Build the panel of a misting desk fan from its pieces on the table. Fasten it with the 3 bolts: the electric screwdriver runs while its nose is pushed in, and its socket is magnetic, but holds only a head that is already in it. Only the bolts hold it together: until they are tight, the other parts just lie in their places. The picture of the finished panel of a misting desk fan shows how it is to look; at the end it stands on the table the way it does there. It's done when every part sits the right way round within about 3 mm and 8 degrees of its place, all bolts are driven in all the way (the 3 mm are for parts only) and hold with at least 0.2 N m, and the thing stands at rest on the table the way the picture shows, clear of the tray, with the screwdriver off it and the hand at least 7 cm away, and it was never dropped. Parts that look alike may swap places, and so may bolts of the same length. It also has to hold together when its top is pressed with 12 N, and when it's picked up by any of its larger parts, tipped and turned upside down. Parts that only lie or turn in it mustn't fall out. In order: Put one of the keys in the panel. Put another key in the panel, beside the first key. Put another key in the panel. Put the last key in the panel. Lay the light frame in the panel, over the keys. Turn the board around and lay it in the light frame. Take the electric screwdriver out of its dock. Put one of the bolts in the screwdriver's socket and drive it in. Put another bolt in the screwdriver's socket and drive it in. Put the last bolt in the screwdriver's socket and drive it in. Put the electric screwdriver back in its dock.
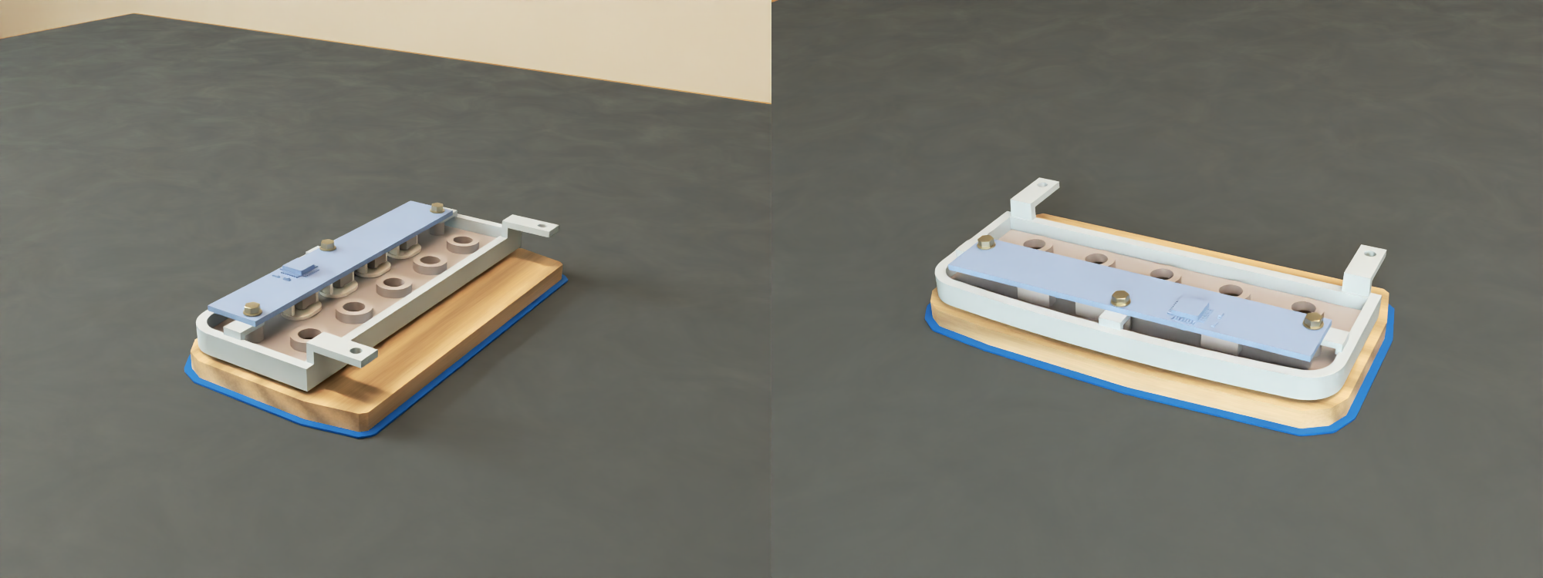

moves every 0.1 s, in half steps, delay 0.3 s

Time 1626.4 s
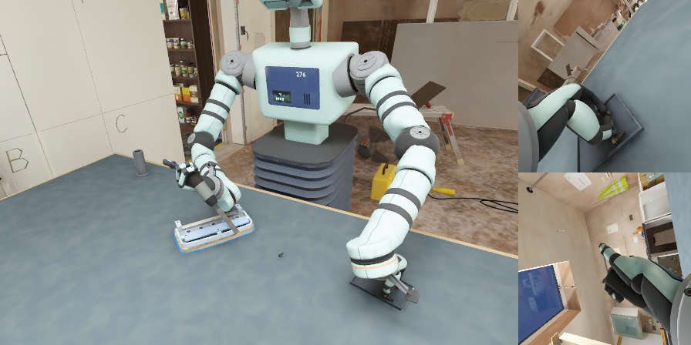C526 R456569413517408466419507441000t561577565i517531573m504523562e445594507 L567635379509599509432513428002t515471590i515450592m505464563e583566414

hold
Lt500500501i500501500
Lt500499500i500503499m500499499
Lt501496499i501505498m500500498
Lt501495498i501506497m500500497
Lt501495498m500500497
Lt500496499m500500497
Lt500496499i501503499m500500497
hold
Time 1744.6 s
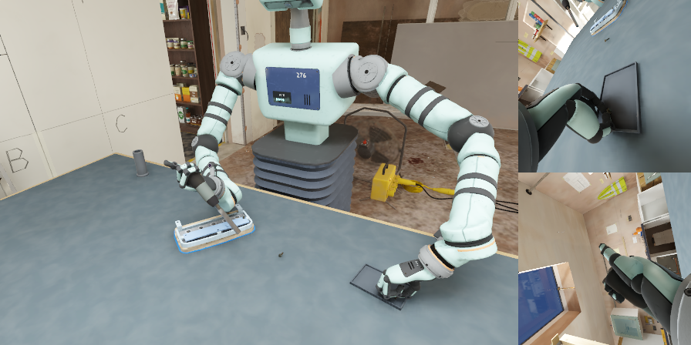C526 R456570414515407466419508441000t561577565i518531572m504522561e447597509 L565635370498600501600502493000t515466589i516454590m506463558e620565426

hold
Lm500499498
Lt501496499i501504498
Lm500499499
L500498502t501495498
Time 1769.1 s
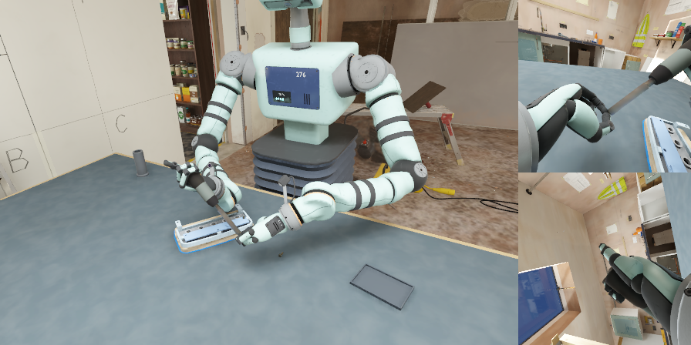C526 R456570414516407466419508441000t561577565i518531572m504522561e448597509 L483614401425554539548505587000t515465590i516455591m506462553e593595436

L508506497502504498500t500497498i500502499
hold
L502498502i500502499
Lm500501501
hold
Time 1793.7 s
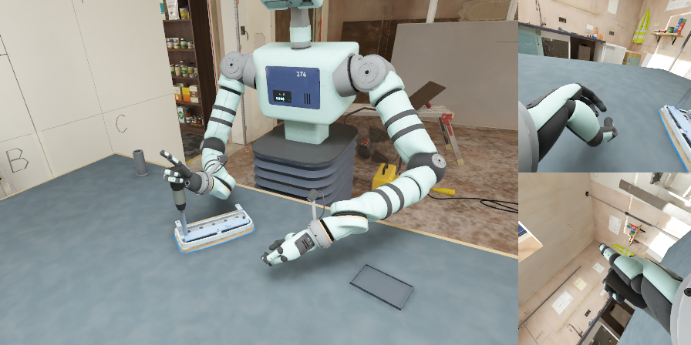C526 R444578412502458409403478508000t561577566i518531572m504522560e452604519 L498619392428554543551501586006t515474590i515447592m506463562e603589434

R500506504
hold
hold
R498506502
hold
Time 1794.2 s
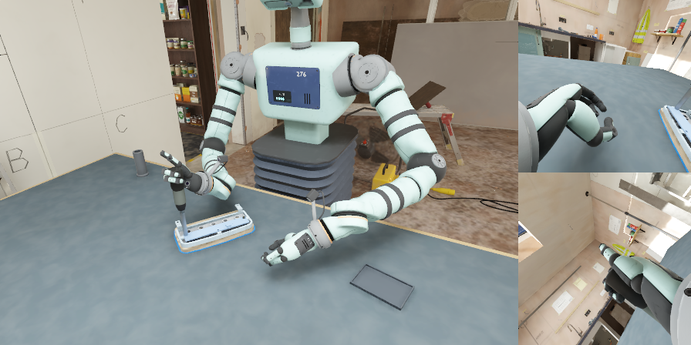C526 R444578412502458409403478508000t561577566i518531572m504522560e452604519 L498619392428554543551501586006t515474590i515447592m506463562e603589434

hold
hold
R498506504
hold
hold
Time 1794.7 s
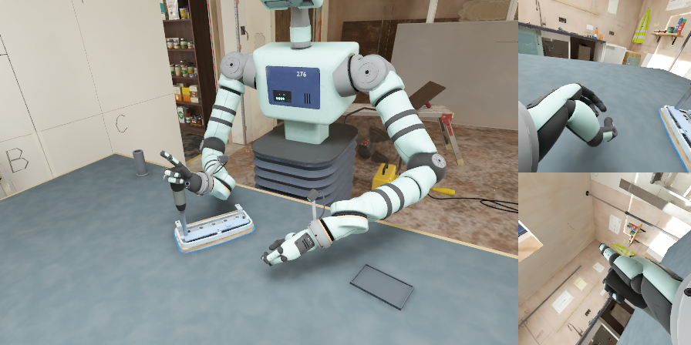C526 R444578412503458409403478508000t561577565i518531572m504522560e452604519 L498619392428554543551501586006t515474590i515447592m506463562e603589434

hold
hold
Re605536512
hold
hold
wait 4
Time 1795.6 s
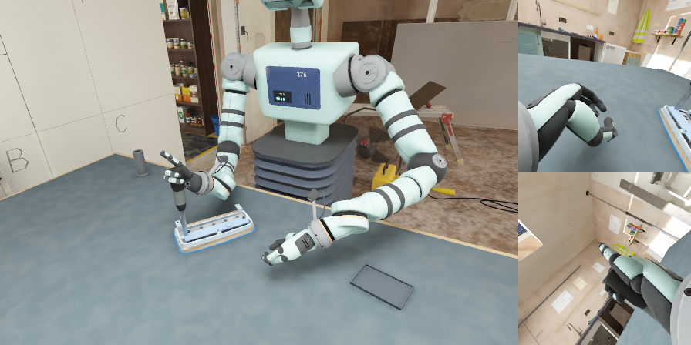C526 R444578412503458409403478507000t561577565i518531572m504522560e465609521 L499619392428554543551501586006t515474590i515447592m506463562e603589433

R500506504
hold
hold
hold
hold
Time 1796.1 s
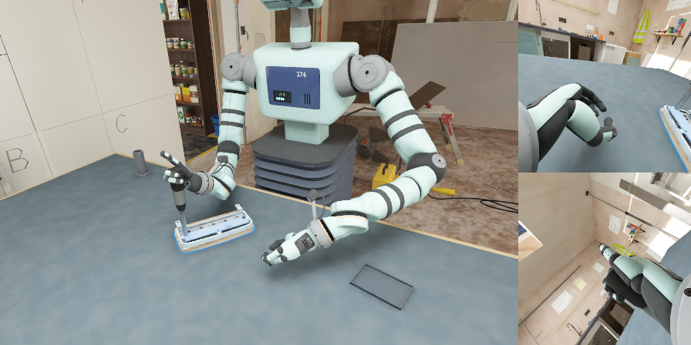C526 R444578412502458409403478508000t561577565i518531572m504522560e465609521 L498619392428554543551501586006t515474590i515447592m506463562e603589433

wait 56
L500498502498498498500
R498504504e488496499 L500498504498496496500
R498502504 L501500508497492492500t500502500i500498500
R498498504e484496498 L502500514494486485500t500500501i500499500
R498490504 L506502519492482483500t500503500i500497500
R499482506e484496496 L506502521490480481500t500501500i500499500
R499476508496498498500 L504502519490476477500t499504500i499497500
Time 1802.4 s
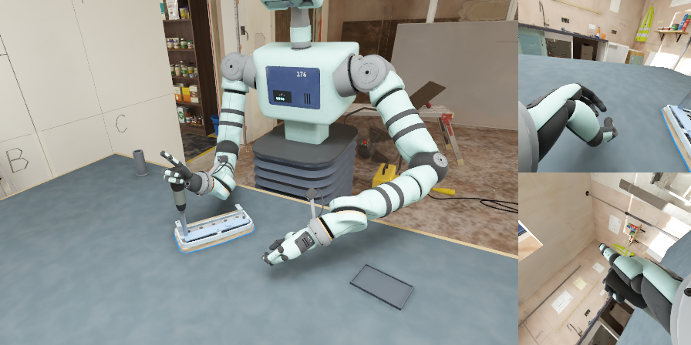C526 R444578412502458409403478508000t561577565i518531572m504522560e464608521 L499620392428558539548501588007t515474590i515447592m506463562e604589433

R497466510494494495500e468492500 L504502519491476475500t500502500i500499500
R493468513491488493500e451488505 L506504519492476477500t499504500i499496500
R488472519489482489500 L504504519494476477500t500501500i500499500
R485476523487478487500e458490518 L502504518495476475500t500504500i500496500
R485480525484476484500 L504506519497476474500t500501500i500499500
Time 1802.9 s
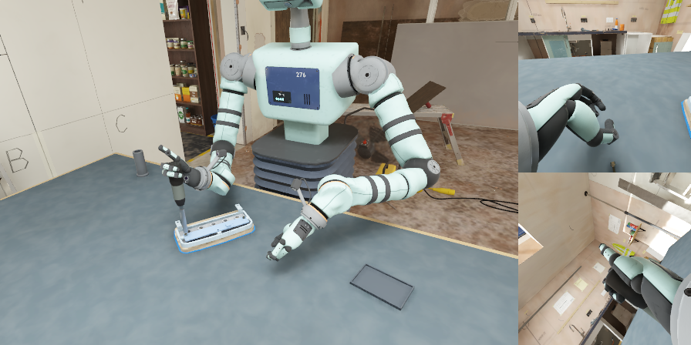C526 R444573413503456410402480506000t561577566i518531572m504522560e459607521 L501622396435574520530501595012t514478591i514444592m506463562e603596441

R485482527484476484500 L504506519499478474500t500504500i500496500
R485484527484476484500 L504504519499478474500t500501500i500499500
R485482525482478484500 L504502519499476474500t500503500i500497500
R485482525480478484500 L502504518501476474500
R487482525480478484500 L502504518503478474500i499499500
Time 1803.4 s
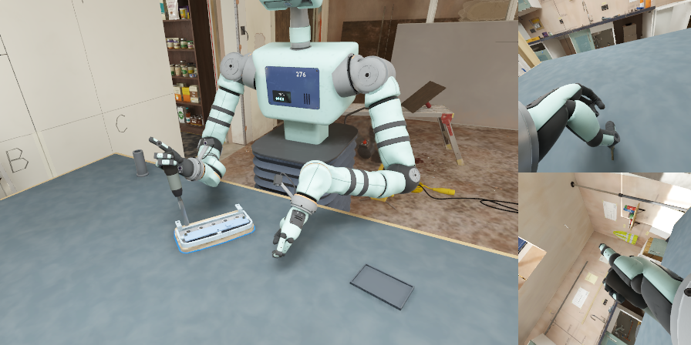C526 R440568419514443419401493488000t561577566i518531572m504522560e447605526 L503624400451587503507501600017t514481590i514440592m506463562e594603448

R487482525480478484500 L502502518503478474500
R487482525480478484500 L504502519505478474500e440506518
R487480525479478486500 L504504517507478475500e443500508
R487480525477480485500 L502504516507478475500
R487482525478480483500 L500506516507480475500e437500521
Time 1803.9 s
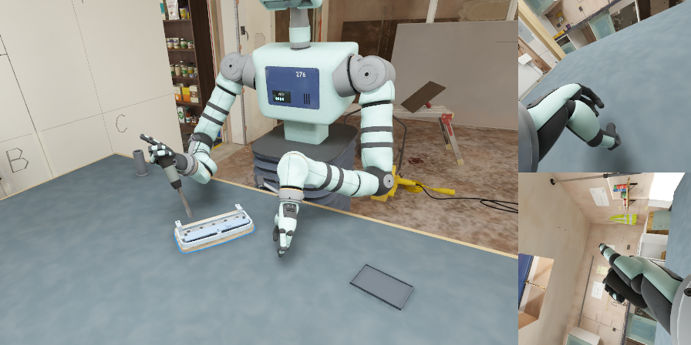C526 R436563426520426435406504467000t561577566i518531572m504522560e439602531 L505625404472596494484501599021t514484590i514438592m506463562e579608455

R489482525478482483500 L500508514506482479500
R492482521479484486500 L501514510506486485500
R494484515485488490500 L503516508505492490500
R497488510491492493500 L504512504502496496500
R501492506492496495500 L504508502
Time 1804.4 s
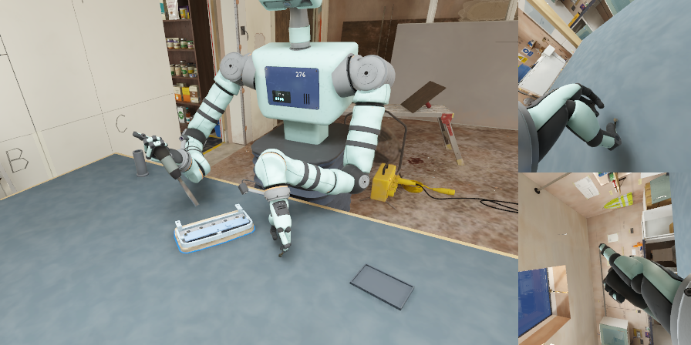C526 R432559433518412456415509448000t561577566i518531572m504522560e433598534 L506627407495600497465501594021t514484590i514438592m506463562e564609460

hold
hold
hold
hold
hold
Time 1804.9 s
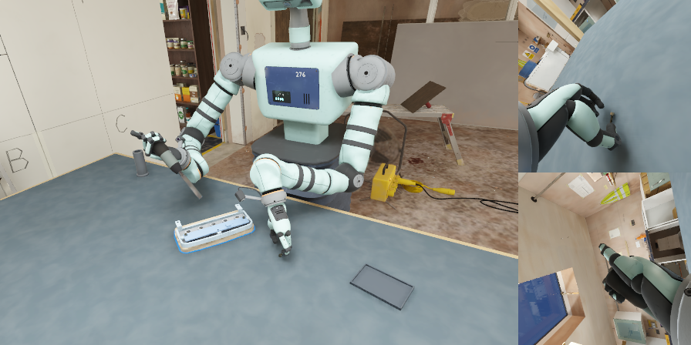C526 R431557436515407466420508441000t561577566i518531572m504522560e431597534 L507630408500600499461501592021t514484590i514438592m506463562e562609462

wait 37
L502500500
L500504500
L500510502
L500516504
L497512508
L499506510
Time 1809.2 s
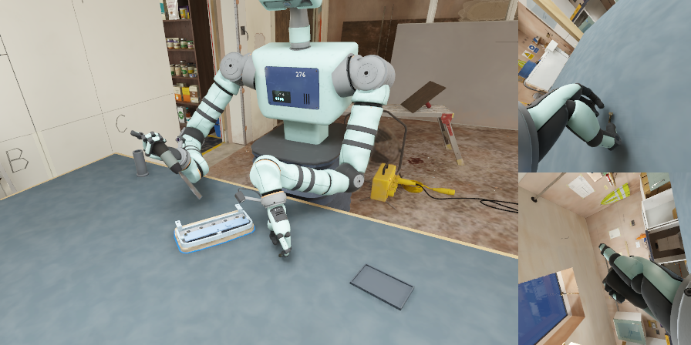C526 R431557436515407466419509441000t561577566i518531572m504522560e431597534 L506632408500600499461501592021t514484590i514438592m506463562e562609462

R502494502 L497502512
L494498513
L494496515e496500502
L494498515
L496498514
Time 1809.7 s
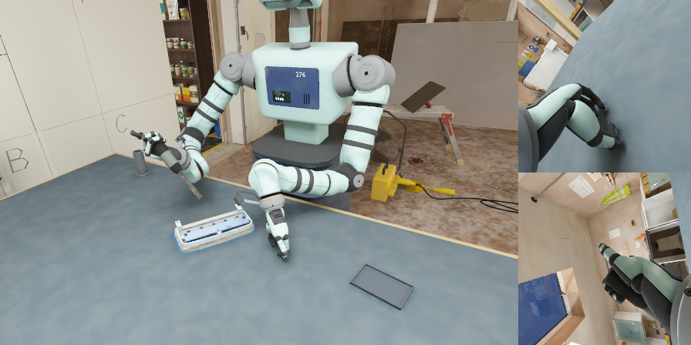C526 R431557436515407466419509441000t561577566i518531572m504522560e431597534 L505635410500600499461501592021t514484590i514438592m506463562e562609462

L496498514
L496496514
L496494514
L496490514
L499484510
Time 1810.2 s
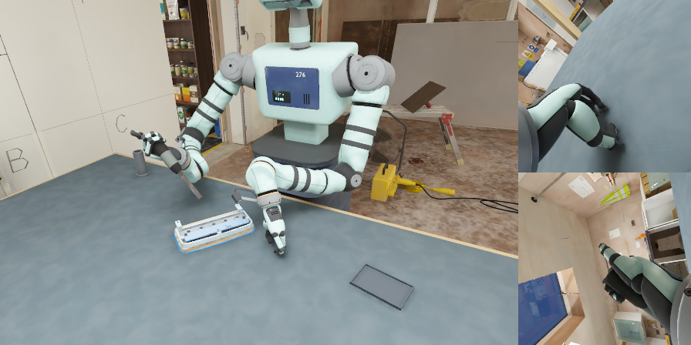C526 R431557436515407466419509441000t561577566i518531572m504522560e431597534 L503635414499600499461501592021t514484590i514438592m506463562e561610464

L501482506
L502484502
L502490500
hold
L502496502
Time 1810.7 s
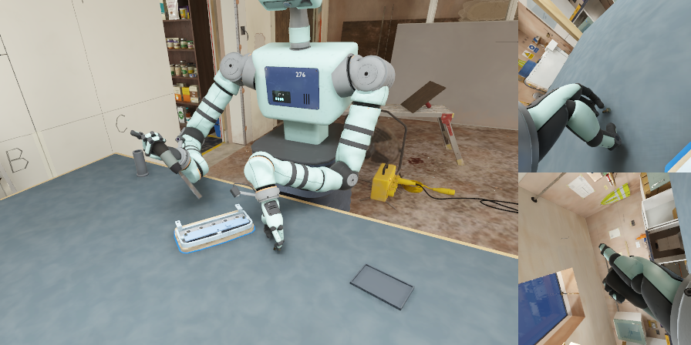C526 R431557436515407466419509441000t561577566i518531572m504522560e431597534 L503632417499600499461501592021t514484590i514438592m506463562e559610467

hold
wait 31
L502496500t500498500i501502499
L504492500500504500500t500496499i501504498m500500499
L506488499500512500500t500491498i501509497m500500497
L510486497498520500500t501484495i502515494
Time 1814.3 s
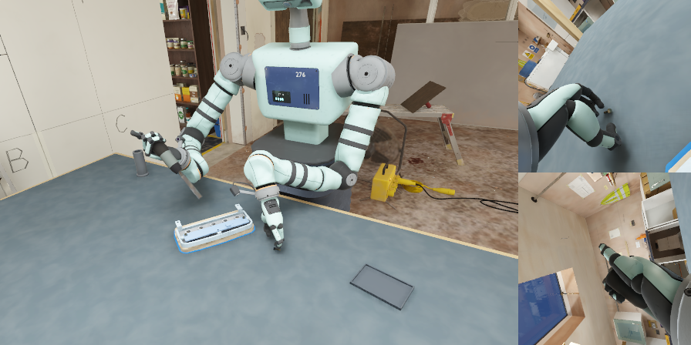C526 R431557436515407466419509441000t561577566i518531572m504522560e431597534 L502631417500600499461501592021t514484590i514438592m506463562e559610468

L513486495498526500500t501485495i502514495m500500497e540500468
L513486495500530500500t502484494i502514494m500500497
L515492494500534500500t501492498i501506499
L515500494498534500500t502491497i501507498m500500497
L515508496498532500500t502490495i502510496
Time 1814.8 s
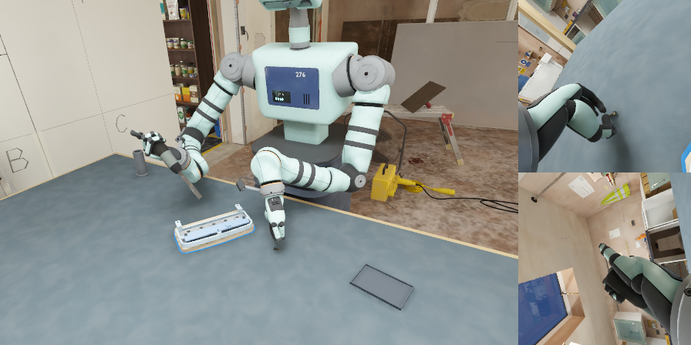C526 R431557436515407466419508441000t561577566i518531572m504522560e431597534 L504628416500600498477502597000t515468586i516454586m506463558e564610464

L515514496500530500500t502490495i502510496m500500498e557482454
L513512495500524502500t499507503i498494504m499500505
L509508495500516502500m499500505
L504502498502508500500
L502498500m500499503
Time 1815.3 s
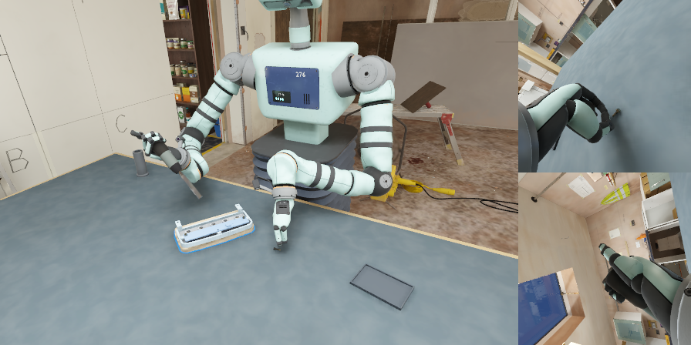C526 R431557436515407466419508441000t561577566i518531572m504522560e431597534 L508631414500600496508504600000t515465588i516456588m506463555e579608453

Lm500500502
hold
Lm500500501
Lm500500501
hold
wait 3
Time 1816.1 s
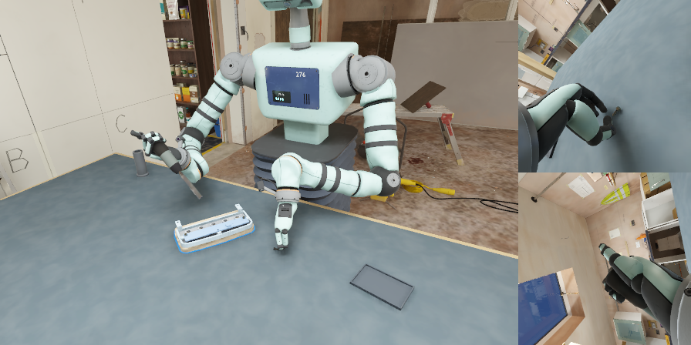C526 R431557436515407466419509441000t561577566i518531572m504522560e431597534 L508632413499600497513503599003t514471590i515449592m505463562e583606450

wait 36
L500498502
L496502502
L492508499
L488514499500500502500
L490514499
L494510499
L498504500
hold
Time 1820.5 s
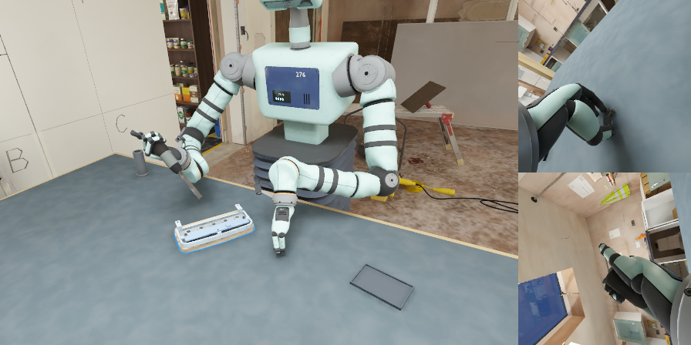C526 R431557436515407466419509441000t561577566i518531572m504522560e431597534 L506635413499600497513503599003t514471590i515449592m505463562e582606449

L502500502
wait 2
Lt501500501
hold
Lt500499501i500502501
Lt500499500i500501500
Lt501496499i501504499m500500498
Lt501494497i501506497m500500497
hold
Lt500496498m500500497
Lt500497499
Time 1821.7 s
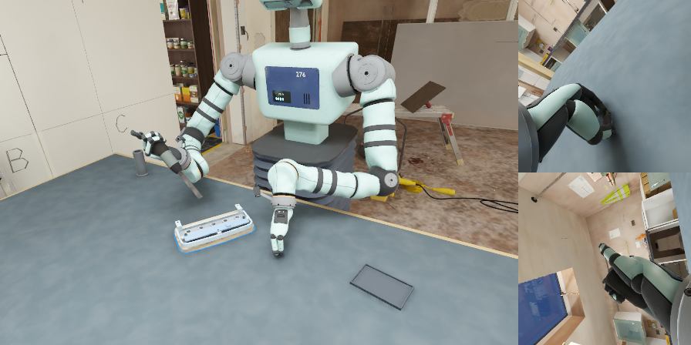C526 R431557436515407466419509441000t561577566i518531572m504522560e431597534 L505636412498600497513503599000t515470590i515451591m505463562e582605449

Lm500500497
Li500503499
Lt500497499m500500497
hold
Li501504499m500500498
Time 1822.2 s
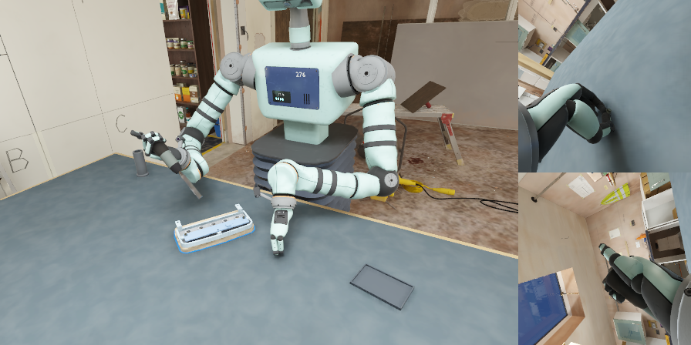C526 R431557436515407466419509441000t561577566i518531572m504522560e431597534 L505636412498600497513503599000t515466588i516454590m505463557e582605449

Lm500499498
Lt501496499
hold
Li500504498
hold
